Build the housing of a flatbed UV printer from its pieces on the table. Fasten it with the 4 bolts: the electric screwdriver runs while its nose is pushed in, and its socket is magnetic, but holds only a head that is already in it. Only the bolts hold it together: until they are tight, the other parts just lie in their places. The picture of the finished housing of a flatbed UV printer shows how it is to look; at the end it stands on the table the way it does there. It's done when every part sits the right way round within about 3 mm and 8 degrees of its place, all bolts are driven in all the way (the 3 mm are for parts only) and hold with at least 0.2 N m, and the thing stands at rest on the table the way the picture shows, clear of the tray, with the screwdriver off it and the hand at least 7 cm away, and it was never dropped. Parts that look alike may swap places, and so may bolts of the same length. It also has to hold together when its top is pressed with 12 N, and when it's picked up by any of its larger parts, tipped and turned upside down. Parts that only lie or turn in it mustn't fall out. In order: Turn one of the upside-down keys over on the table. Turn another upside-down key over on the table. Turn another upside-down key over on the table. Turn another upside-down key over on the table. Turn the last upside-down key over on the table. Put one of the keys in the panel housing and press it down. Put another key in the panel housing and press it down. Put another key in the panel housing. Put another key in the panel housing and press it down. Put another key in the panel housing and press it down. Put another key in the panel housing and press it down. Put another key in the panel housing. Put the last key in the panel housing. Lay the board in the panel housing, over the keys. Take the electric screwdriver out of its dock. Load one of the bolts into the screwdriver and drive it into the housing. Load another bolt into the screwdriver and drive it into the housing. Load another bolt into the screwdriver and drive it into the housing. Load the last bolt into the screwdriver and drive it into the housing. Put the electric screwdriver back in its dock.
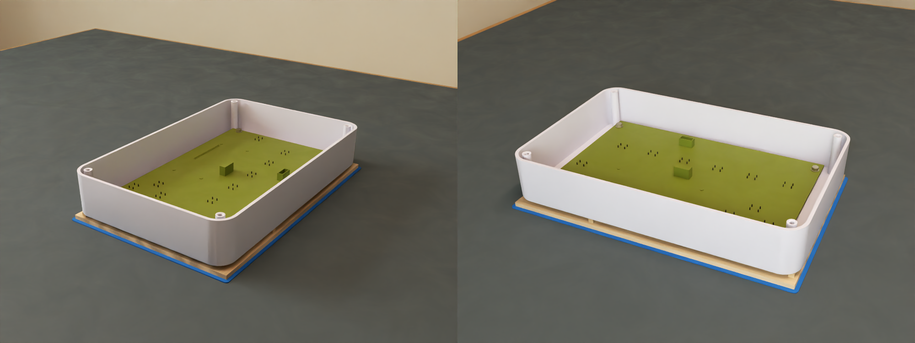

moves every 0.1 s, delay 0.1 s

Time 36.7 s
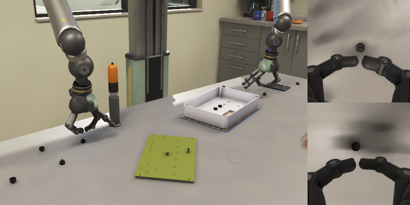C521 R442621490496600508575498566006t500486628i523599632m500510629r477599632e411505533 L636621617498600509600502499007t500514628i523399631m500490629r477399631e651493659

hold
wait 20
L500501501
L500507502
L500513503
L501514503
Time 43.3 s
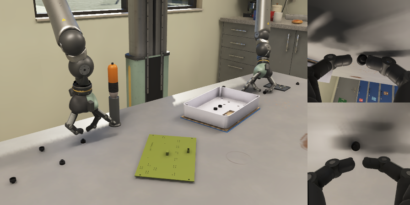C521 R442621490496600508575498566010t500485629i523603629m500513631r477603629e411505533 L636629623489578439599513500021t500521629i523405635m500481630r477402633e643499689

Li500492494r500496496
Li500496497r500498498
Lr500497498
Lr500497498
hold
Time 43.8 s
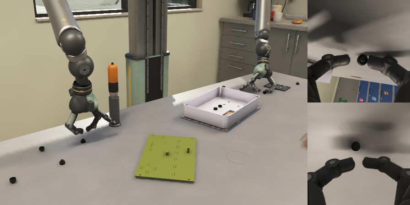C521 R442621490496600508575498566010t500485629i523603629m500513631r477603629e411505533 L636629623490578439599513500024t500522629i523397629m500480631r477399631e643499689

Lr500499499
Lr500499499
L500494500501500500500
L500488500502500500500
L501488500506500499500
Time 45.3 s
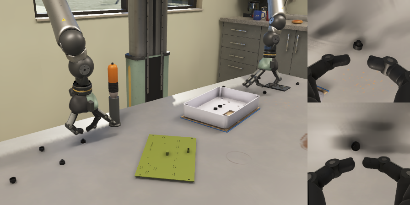C521 R442621490496600508575498566010t500485629i523603629m500513631r477603629e411505533 L639622621499600492600501500024t500522629i523398629m500480631r477399631e649493676

L501498498509501499500
L500499500505500499500e503500484
L500499500
hold
hold
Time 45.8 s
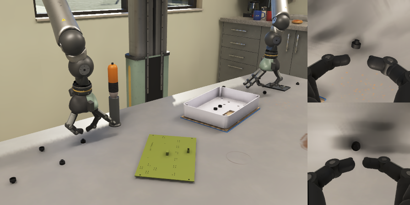C521 R442621490496600508575498566010t500485629i523603629m500513631r477603629e411505533 L639621620501600500600499499024t500522629i523398629m500480631r477399631e650493669

hold
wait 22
L500500501
L503504498
L508510495
L509514495
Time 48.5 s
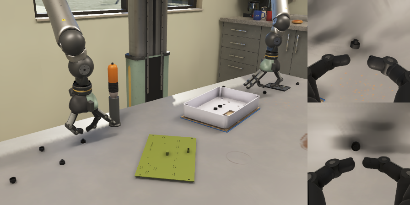C521 R442621490496600508575498566010t500485629i523603629m500513631r477603629e411505533 L640623619500600500600500499024t500522629i523397629m500480631r477399631e650494669

L505514497
L502510502500500500500
L501504507
L501500510
L501499510
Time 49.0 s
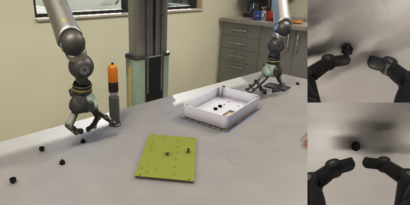C521 R442621490496600508575498566010t500485629i523603629m500513631r477603629e411505533 L643628620500600500600500499024t500522629i523398629m500480631r477399631e650497666

L501499509
L501499509
L501498508
L500497507
L498493506
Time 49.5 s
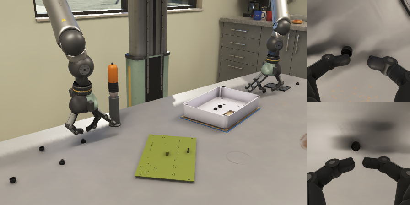C521 R442621490496600508575498566010t500485629i523603629m500513631r477603629e411505533 L643627624500600500600500499024t500522629i523398629m500480631r477399631e650496670

L496490504
L495488502
L493487501
L494490501
hold
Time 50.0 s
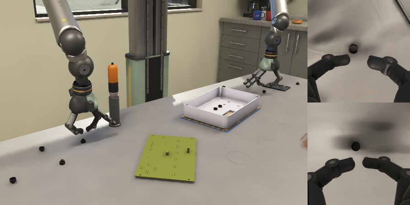C521 R442621490496600508575498566010t500485629i523603629m500513631r477603629e411505533 L641622625500600500600500499024t500522629i523397629m500480631r477399631e650493673

hold
hold
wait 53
R498504502
R495510504
R495513505
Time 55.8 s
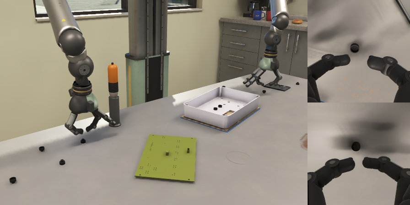C521 R442622491496600508575498566010t500485629i523603629m500513631r477603629e411506534 L640622625500600500600500499024t500522629i523398629m500480631r477399631e650493674

R496512504
R497510503
R498508501
R500505501
hold
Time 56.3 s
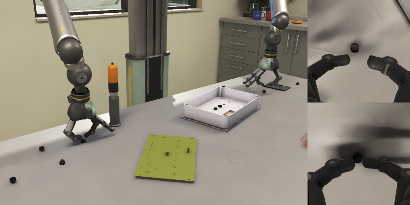C521 R440628492496600508575498566010t500485629i523603629m500513631r477603629e413510535 L640622625500600500600500499024t500522629i523397629m500480631r477399631e650493674

hold
Rt500504500m500498500
Rt500506500m500495500
hold
Rt500505500m500495500
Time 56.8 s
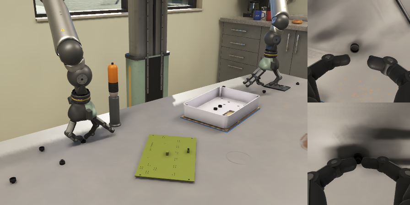C521 R440628492496600508575498566003t500489629i523603629m500510631r477603629e413510535 L640622625500600500600500499024t500522629i523398629m500480631r477399631e650493674

Rt500499500m500499500
Rt500501498i500498501m500496497r500498501
R499500501i500495504m500495497r500495504
R498499501497501497500t500503498i500494505r500494505
R498497501494501494500i500494505r500494505
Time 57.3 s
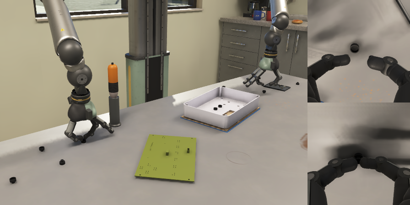C521 R440628491497600506576498565002t500489629i523599632m500509630r477599632e411508535 L640622625500600500600500499024t500522629i523398629m500480631r477399631e650493674

R498496502491500490500i500494505r500494505
R499496503489500487500i500493505r500493505
R499496503489501486500
R499497502488501486500
R499498502488501486500i500497502r500497502
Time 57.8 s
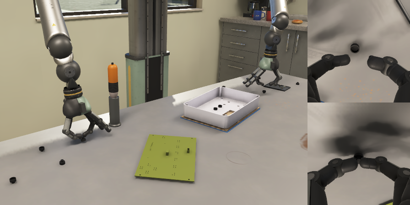C521 R440627492519597487576493565002t500489629i523590639m500509630r477590639e402498543 L640622625500600500600500499024t500522629i523398629m500480631r477399631e650493674

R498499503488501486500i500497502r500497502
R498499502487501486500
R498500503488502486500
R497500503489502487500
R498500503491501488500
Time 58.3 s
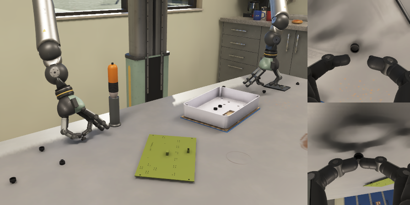C521 R440626492542584467575488565001t500490629i523588640m500509630r477588640e397502558 L640622625500600500600500499024t500522629i523398629m500480631r477399631e650493674

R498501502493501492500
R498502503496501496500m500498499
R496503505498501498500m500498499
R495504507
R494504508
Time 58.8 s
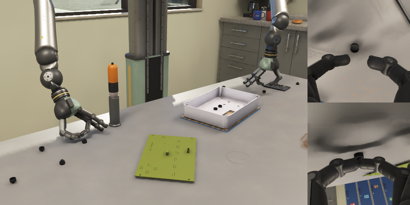C521 R438628494548578460575487565000t500491628i523588640m500506629r477588640e397506563 L640622625500600500600500499024t500522629i523398629m500480631r477399631e650493673

R494502507
R496501505t500497500i500503498m500503500r500505497
R499500502t500490502i500508494m500510501r500511492
Rt500488501i500508494m500513501r500511492
Rt500490501i500512490m500511501r500509493
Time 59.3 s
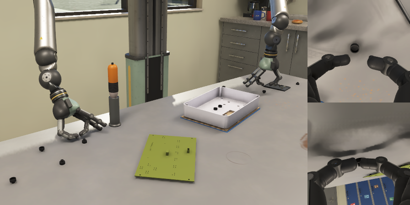C521 R437629496548578460575487565007t500486629i523592637m500511630r477594636e397506564 L640622625500600500600500499024t500522629i523397629m500480631r477399631e650493673

Rt500494500i500509493r500506495
hold
Rr500502498
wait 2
Rr500502498
Rr500503497
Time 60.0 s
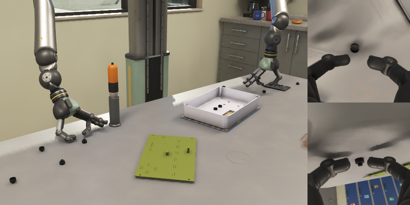C521 R437628496548578460575487565024t500478629i523603629m500520630r477600631e397506564 L640622625500600500600500499024t500522629i523398629m500480631r477399631e650493673

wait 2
R500497500
R500491500501499501500
R500488499502499503500
R500490499505500507500
R500493498508500510500
R501495497509499512500
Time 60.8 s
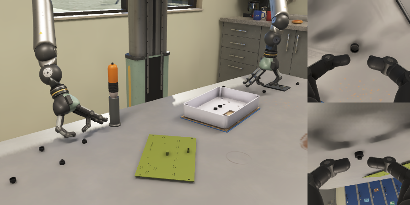C521 R437624495542584465575489565024t500478629i523603629m500520630r477600631e396498559 L640622625500600500600500499024t500522629i523398629m500480631r477399631e650493673

R501496496510498513500
R501496496511499514500
R502495496511499514500
R502495496511499514500
R501495496511499513500
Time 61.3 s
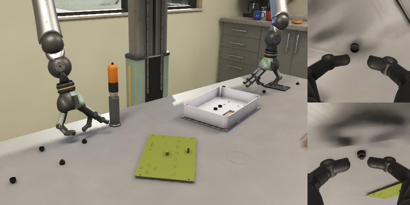C521 R437623493520597484576495565024t500478629i523603629m500520630r477600631e400492542 L640622625500600500600500499024t500522629i523398629m500480631r477399631e650493674

R500495496510499512500
R499496497509499511500
R500497498507499508500
R500497500504499505500
R500498501502500503500
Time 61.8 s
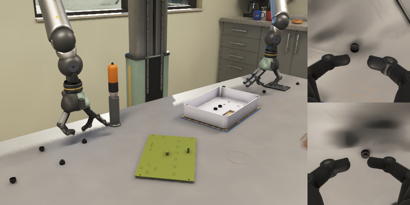C521 R437622491503600499576499565024t500478629i523603629m500520630r477600631e406495535 L640622625500600500600500499024t500522629i523398629m500480631r477399631e650493674

hold
hold
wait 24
Rr500502498
R501499501t500501500m500499500
R504499501502500501500t500503498i500498502m500495498r500501499
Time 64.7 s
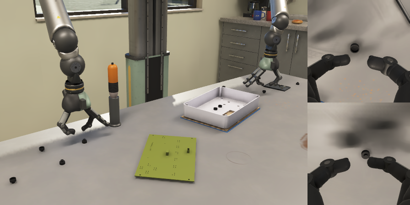C521 R437621491500600501576500565024t500478629i523603629m500520630r477600631e406496534 L640622625500600500600500499024t500522629i523398629m500480631r477399631e650493674

R507499500504500502500t500508497i500495504m500489495r500499501
R510498499504500503500t500513493i500494505m500481489r500497502
R510498500504500502500t500512494i500494505m500483491r500494504
R507498500503500502500t500512494i500494505m500485492r500494505
R504498501t500509497i500494505m500492498r500493505
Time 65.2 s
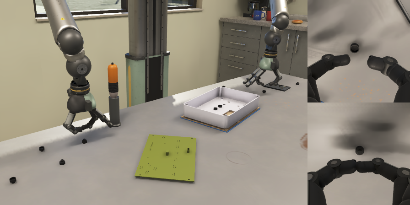C521 R441621491496600507576498565000t500489624i523596635m500504623r477594636e410503533 L640622625500600500600500499024t500522629i523398629m500480631r477399631e650493674

Rt500496505i500507494m500510508r500509493
Rt500495504r500509493
hold
Rr500504496
Rr500502498
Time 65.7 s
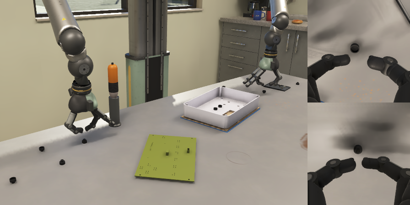C521 R442621491496600508576498565009t500486628i523601631m500513630r477601631e411503532 L640622625500600500600500499024t500522629i523397629m500480631r477399631e650493674

Rr500502498
hold
hold
Rr500503497
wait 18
R500501501
R499507502
R499513502
R499513502
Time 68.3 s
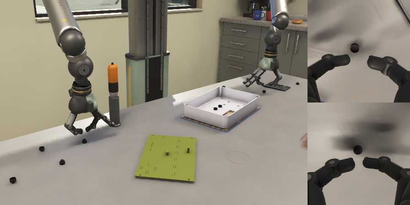C521 R441623491496600508576498565011t500485629i523602630m500513630r477600631e412506533 L640622625500600500600500499024t500522629i523398629m500480631r477399631e650493674

R500511502500500500500
R500509502
R500506500
R500503501
hold
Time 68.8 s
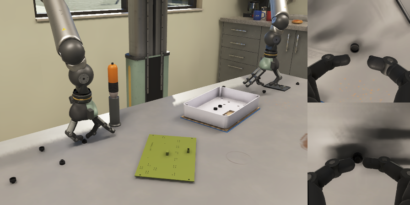C521 R442628491496600508576498565011t500485629i523602630m500513630r477600631e413510534 L640622625500600500600500499024t500522629i523398629m500480631r477399631e650493674

hold
Rt500502500m500498500r500502498
Rt500505500m500495500
hold
Rt500504500m500495500
Rt500504500m500495500
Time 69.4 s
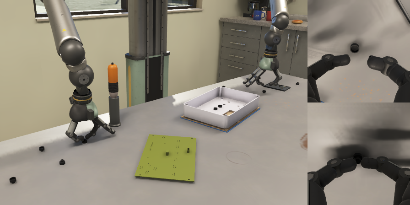C521 R442628491496600508576498565004t500488629i523602630m500510631r477600632e413510534 L640622625500600500600500499024t500522629i523398629m500480631r477399631e650493674

Rt500500499i500501499m500498499
Rt500501498i500498502m500496497r500500499
Ri500496504r500498502
R499500501499500499500t500503498i500495504m500495498r500497502
R499498501497500497500i500495504r500498502
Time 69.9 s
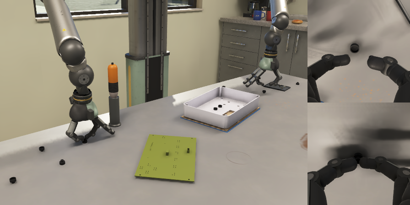C521 R442628491496600508576498565003t500488629i523600632m500508630r477597634e413510534 L640622625500600500600500499024t500522629i523397629m500480631r477399631e650493674

R498497501495500494500i500496503
R499496502492500490500i500496503r500496503
R499496502489501487500r500497502
R499496503488501486500i500497502
R499497503488501486500r500498501
